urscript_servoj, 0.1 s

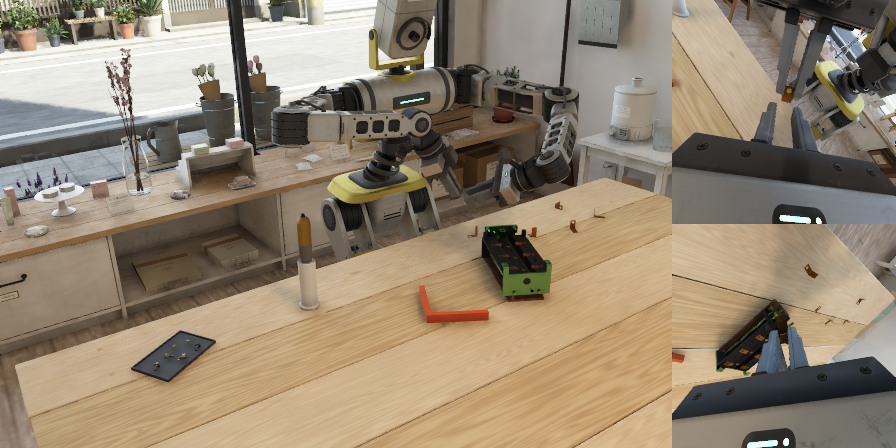R joints 100 45 -99 129 -87 54 -136, 343 -35 190, 8 49 -87, -66 68 32, 13. L joints 87 20 -103 72 -26 87 -83, 369 -5 174, -74 -50 -45, -66 68 32, 22. Torso joints 368. Base. Camera 1536 -977 760, -82 42 -40, 48 88 -5
servoj([1.7444, 0.7894, -1.7240, 2.2517, -1.5247, 0.9488, -2.3762]) # right
rq_move(225) # right
servoj([1.5101, 0.3550, -1.7926, 1.2613, -0.4533, 1.5177, -1.4551]) # left
rq_move(204) # left
set_torso([0.368])
set_base([0.000, 0.000, 0.0000])

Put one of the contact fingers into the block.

rq_move(255) # right
servoj([1.5086, 0.3562, -1.7931, 1.2704, -0.4547, 1.5097, -1.4529]) # left
set_base([0.000, 0.000, 0.0001])
